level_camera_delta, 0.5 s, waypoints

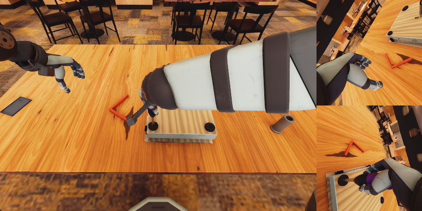R -25 371 302, 18 98 8, -50 2 87, 24, tips 8 11 104, 19 48 106, 4 48 107, -11 40 102. L -269 295 345, 0 100 1, -26 1 -97, 58, tips 13 -4 105, 18 -74 105, 4 -75 105, -10 -75 102. Base. Head 0 50. Camera 557, 0 77 64, 100 0 0

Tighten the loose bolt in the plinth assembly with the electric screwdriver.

R501502499499500499485t499524495i497485494m500491495r500500500 L500500500500500500500i500500500m500500500r500500500 B500500500
